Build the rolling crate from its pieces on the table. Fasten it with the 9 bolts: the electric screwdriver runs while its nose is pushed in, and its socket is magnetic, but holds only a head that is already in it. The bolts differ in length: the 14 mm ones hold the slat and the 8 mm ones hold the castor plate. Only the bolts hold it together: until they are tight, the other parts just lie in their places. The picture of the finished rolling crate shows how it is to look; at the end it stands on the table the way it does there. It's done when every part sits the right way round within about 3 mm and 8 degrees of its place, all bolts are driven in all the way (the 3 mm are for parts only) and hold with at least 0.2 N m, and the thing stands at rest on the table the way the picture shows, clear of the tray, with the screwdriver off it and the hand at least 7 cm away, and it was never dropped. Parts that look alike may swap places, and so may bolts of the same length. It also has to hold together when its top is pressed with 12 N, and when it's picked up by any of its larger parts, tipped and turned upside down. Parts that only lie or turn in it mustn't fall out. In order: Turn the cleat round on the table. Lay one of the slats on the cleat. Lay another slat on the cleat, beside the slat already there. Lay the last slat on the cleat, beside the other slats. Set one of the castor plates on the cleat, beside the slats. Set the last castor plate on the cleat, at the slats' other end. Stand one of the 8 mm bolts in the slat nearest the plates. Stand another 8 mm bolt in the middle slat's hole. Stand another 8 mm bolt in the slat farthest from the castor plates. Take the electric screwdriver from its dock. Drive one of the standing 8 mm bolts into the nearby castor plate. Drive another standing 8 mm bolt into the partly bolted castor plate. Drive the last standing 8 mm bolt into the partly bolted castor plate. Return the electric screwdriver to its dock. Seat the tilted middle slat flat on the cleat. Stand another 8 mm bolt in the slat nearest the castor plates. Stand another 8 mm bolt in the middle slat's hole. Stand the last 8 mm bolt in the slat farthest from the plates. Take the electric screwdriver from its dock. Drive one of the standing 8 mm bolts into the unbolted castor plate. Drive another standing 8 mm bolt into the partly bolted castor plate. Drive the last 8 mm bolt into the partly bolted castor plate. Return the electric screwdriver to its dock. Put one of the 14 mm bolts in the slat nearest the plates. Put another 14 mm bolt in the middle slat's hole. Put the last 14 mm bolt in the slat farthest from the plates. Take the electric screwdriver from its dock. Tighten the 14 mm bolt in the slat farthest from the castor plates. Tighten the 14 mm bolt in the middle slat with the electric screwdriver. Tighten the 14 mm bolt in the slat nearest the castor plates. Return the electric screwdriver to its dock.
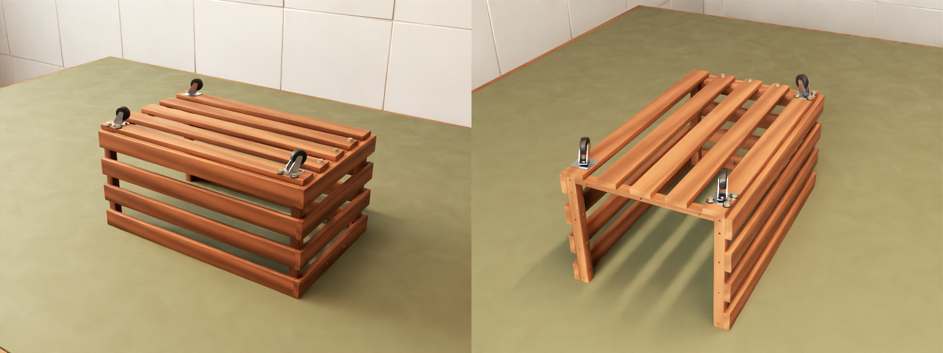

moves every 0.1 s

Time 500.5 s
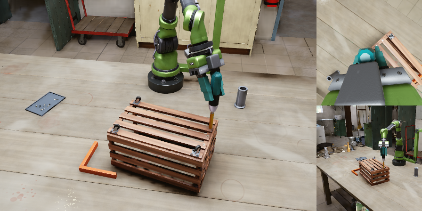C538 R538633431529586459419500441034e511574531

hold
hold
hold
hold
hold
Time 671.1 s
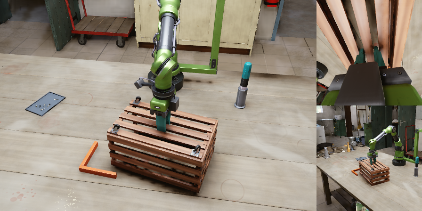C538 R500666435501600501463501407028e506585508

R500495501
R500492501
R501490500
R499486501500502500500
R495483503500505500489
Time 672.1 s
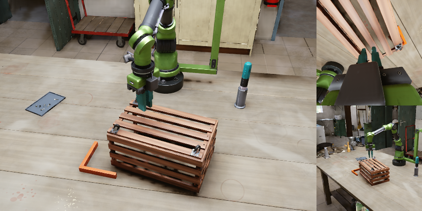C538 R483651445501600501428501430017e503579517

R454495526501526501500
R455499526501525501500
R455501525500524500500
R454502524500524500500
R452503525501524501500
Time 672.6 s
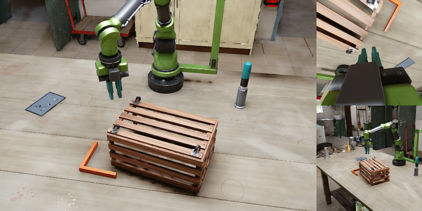C538 R457651459501600501404501472017e497576523

R452505526501523501500
R453507526500522500500
R454509526500522500500
R456510526501523501500
R456511526501523501500e486508489
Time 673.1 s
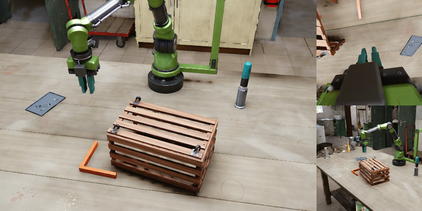C538 R431655473501600502401500516017e490578521

R455512525500522501500
R455513525500522501500
R455514526500522500500
R456516526500522500500
R457518525500522501500
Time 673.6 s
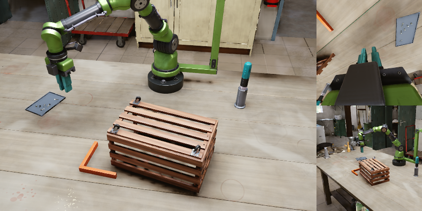C538 R406663487501600501417500556017e477586515

R458519524500522501500
R458519523500522501500
R458521523500523501500
R458524524500523501500
R460527523500523501500
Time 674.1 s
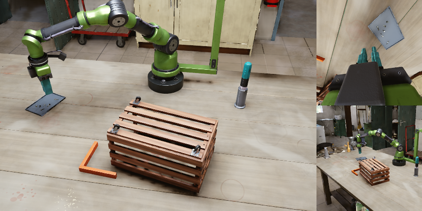C538 R385674499501600502445499584017e459599512

R461531521500524501500
R466533518500523501500
R474535515500521501500
R482532510499516501500e483528501
R489527505499510501500
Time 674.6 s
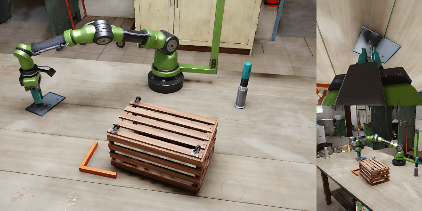C538 R368694508501600501485499599017e444618514

R495519502500505501500
R498512501
R499506500
hold
R500500500
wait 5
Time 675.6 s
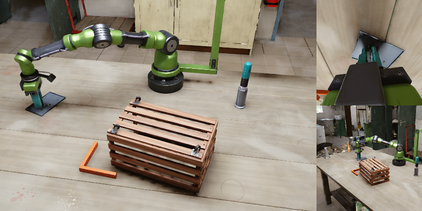C538 R367698509500600501487499599017e442622514

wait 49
R500500500500501500500
R500501499500502500500
R500502499500502500500
R500503500
R500504500500501500500
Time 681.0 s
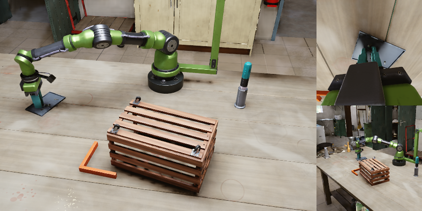C538 R367699508500600501490499599017e442622514

R500504500
R500503500
R500502500
hold
R500501500499500500496
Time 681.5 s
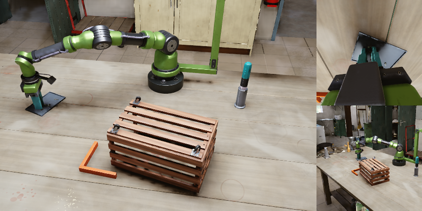C538 R367700508500600501490499600017e442623514

hold
R500500500500500500500
R500500500501500500496
R500500500500500500497
R500500500500500500497
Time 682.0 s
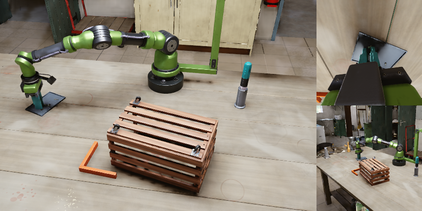C538 R367701508500600501490499600011e442623514

hold
hold
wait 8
R500497500
R501493500
R502492504
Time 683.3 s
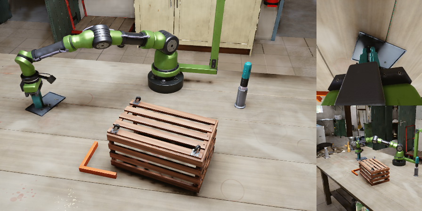C538 R367699508500600501490499600011e442622514

R503494510
R503496515
R505498518
R505502516
R503506511
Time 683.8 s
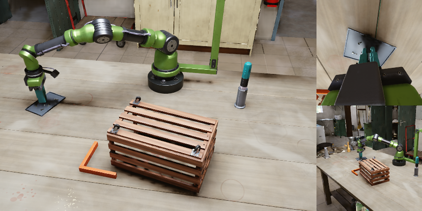C538 R369698516500600501490499600011e443617515

R501507505
R501506502500500500506
hold
R500501500
hold
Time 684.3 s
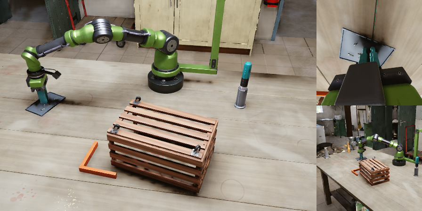C538 R370700517500600501490499600011e443617515

hold
hold
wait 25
R500498500
R500495500
R500491500500497500500
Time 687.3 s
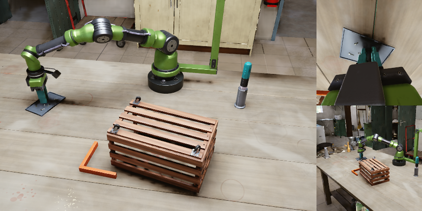C538 R370699517500600501490499599017e443617515

R499489499500493500500
R498489498500488500496
R498491497500482500500
R498493495500478500500
R498495494500475500500
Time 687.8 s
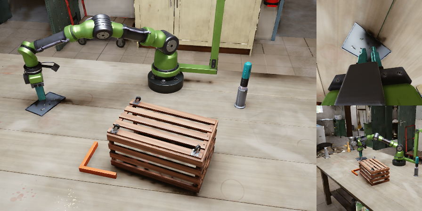C538 R369694516500600501459499591017e443614518

R497497495500473500500
R496498494500473500500
R497500493500473500500
R497501494501473500500
R497502494501473500500
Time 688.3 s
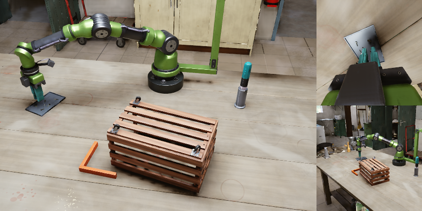C538 R367693512500600501418499558013e441615520

R497502493500473500500
R497503493500473500500e497505501
R497504494500473500503
R497504494500473500500
R497504494500473500500
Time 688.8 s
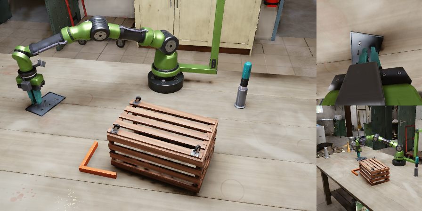C538 R365695509500600501400500509014e439617522

R497504494500474500500
R497504495500477500496
R498504496500480500500
R498504498500484500500
R499503499500489500506
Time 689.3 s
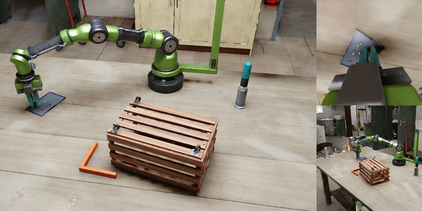C538 R364697507500600501404500471012e437620523

R500503499500493500500
R500502499
R500501499500499500500
hold
R500500500
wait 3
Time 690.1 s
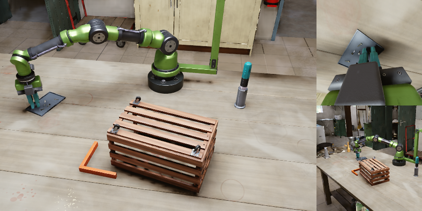C538 R364698506500600501406500466012e437621523

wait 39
R500502500
R500504499
R501505499
R501504499
R500504500
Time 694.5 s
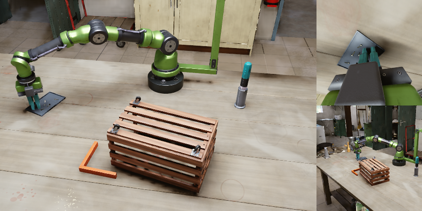C538 R364699506500600501406500466012e437621523

R500503500
hold
R500500500500500500496
hold
hold
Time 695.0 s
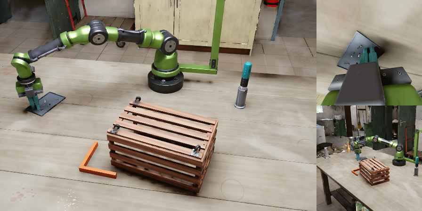C538 R364700506500600501406500466007e437622523

R500500500500500500497
hold
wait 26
R500499500
R500496500
R501490499
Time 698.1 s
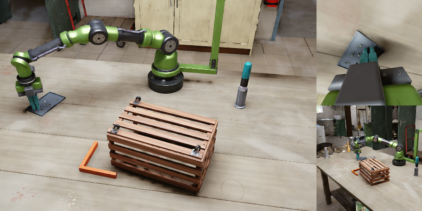C538 R364699506500600501406500466006e437622523

R503483497500501501500
R508478495499504503500
R515474491498508505500
R523472486498511506500e533459487
R530472481497512507500
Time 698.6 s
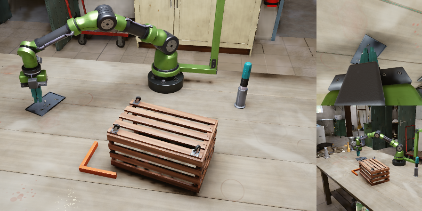C538 R373686500491600499403491479006e447606520

R536474479497513508500
R539478479497513507500
R541481478496512506500
R542482478496511506500
R542483477496511506500
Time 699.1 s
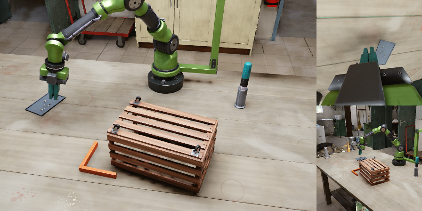C538 R395674488476597494403476503006e472587517

R542483475496511506500
R542484475496511506500
R542486476495511506500
R542488477495510506500
R542489476495510505500e536493505
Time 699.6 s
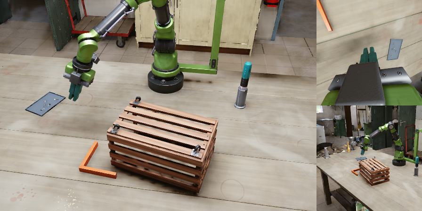C538 R419666475463592491409466524006e494578521

R542490475494510505500
R543489474494510506500
R543489474494510505500
R543490474493510505500
R543491474493510505500
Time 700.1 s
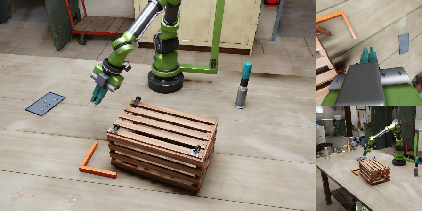C538 R440660463452587488419461543006e512576524

R543491475493509505500
R544491475493509506500
R545492476493509506500e530509498
R545493476492509505500e521507500
R544493476492509505500e515506499
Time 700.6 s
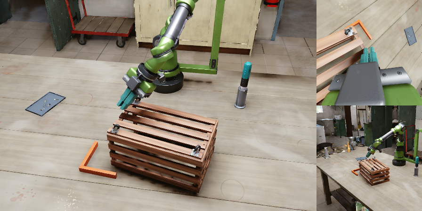C538 R467655448440578485434461564006e528580524

R543494476492508505500e512507496
R543494476491508505500e512508493
R543494476490508505500e511510490
R544495475490508505500e511512487
R544495475490508505500e511515484
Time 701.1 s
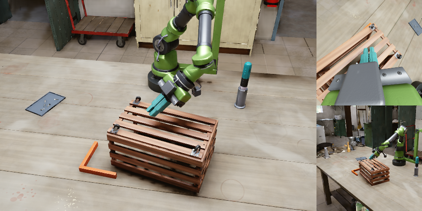C538 R492651435430569482449469580006e535585519

R543496476490508506500e511517482
R543497476490508506500e511520480
R543498475489508506500
R542499475488508506500
R544501475487507506500
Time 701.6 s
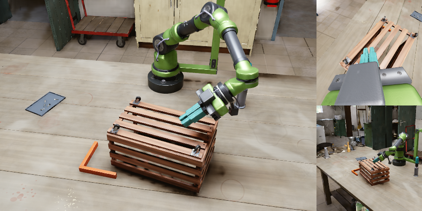C538 R516650422419556480466483592006e544600508

R540504477486507506500
R533506480487506506500
R523509484489504505500
R512514490493503503500
R504514494
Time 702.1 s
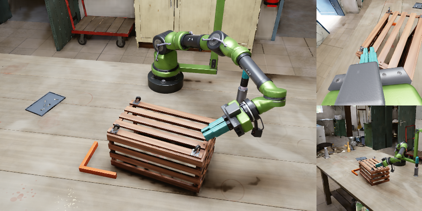C538 R530655413413545479476499597006e551622498

R499510497499500500500
R497507499
hold
hold
hold
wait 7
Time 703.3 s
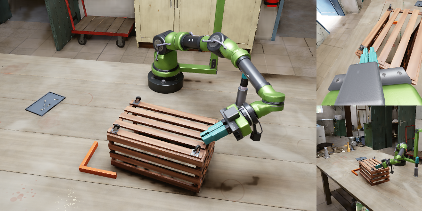C538 R529658413413545478475500597006e551623498

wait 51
R499501500
R499502500
R499502500
R499503500
R500503500
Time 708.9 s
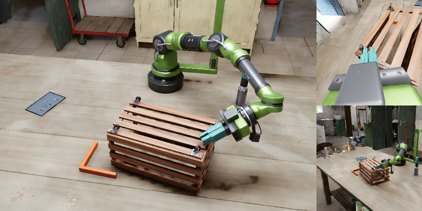C538 R529659413413545478475500597006e551623498

R500503499
hold
R499501500
hold
R499500500
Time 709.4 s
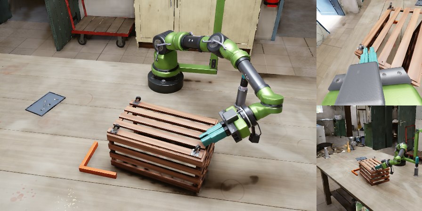C538 R528660413414545478475500597006e551624498

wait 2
R498500499
R497500499
hold
R499501500
hold
R500502500
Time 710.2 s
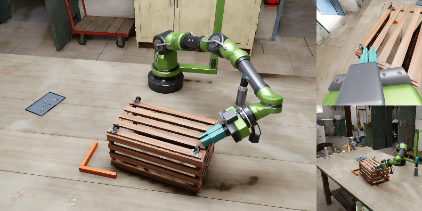C538 R528660413414545478475500597006e551624497

hold
hold
hold
hold
hold
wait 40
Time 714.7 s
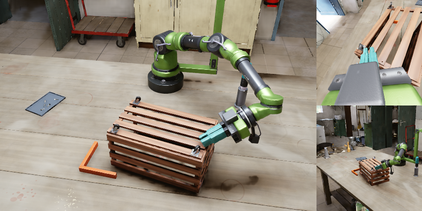C538 R528660413414545478475500597006e551624497

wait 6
R499500500500500500505
hold
hold
hold
hold
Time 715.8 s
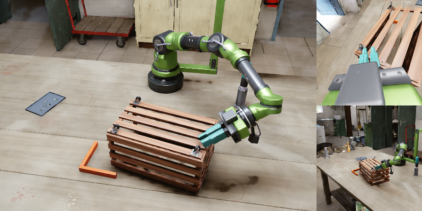C538 R528660413414545478475500597011e551624497

hold
hold
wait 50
R501499500
R504495501
R506491502
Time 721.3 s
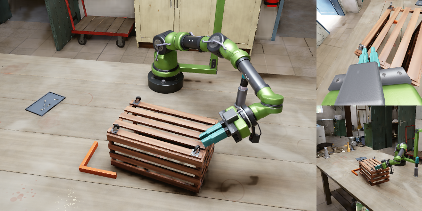C538 R529659413414545478475500597011e551624497

R501488504498501499500
R492486507496502496500
R483487511494504493500
R476489516493506491500
R467492522492507490500e483453521
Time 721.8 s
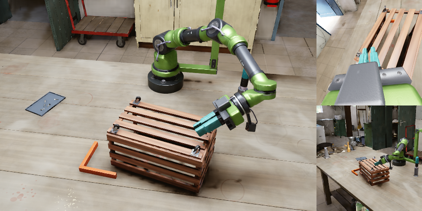C538 R522652418417552479482510598011e550610504

R462494527491508489500e474450523
R459495529491508489500
R457497530492508489500e469460524
R457499531492509490500e465465522
R458499531493509490500
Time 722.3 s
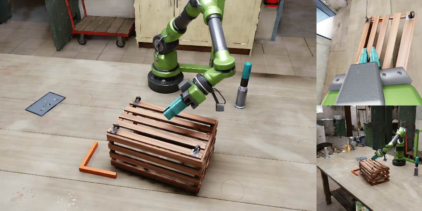C538 R500650433426565481500528596011e533586517

R459500530494509490500
R459501530494509491500
R458501529494509491500
R457502529494509491500
R457503529495509491500
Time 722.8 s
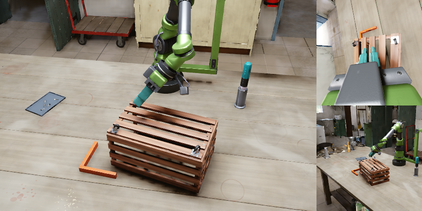C538 R476651449436575483521538590011e517575530

R458503528495509492500
R458503527495509492500
R458504527496509491500
R457505528496509492500
R456505529496510492500
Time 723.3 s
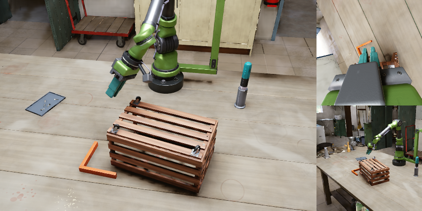C538 R452653465447584487543540581011e506571539

R456506529496510492500
R458507529496510492500
R459508529497510492500
R460509528497510492500
R460509528497510493500
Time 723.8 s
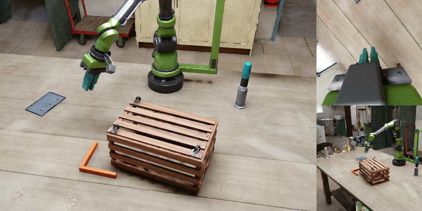C538 R428658481460591490564536568011e500572537

R459509528498510493500
R459510528498511492500
R460511527498511492500
R461514527498511493500
R461516528498511493500
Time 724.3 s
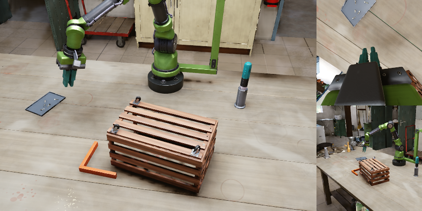C538 R406664496472596494582527551011e488577525

R461517528499511492500
R461518527499511492500
R461520526499512493500
R461523526500512493500
R463527525500512492500
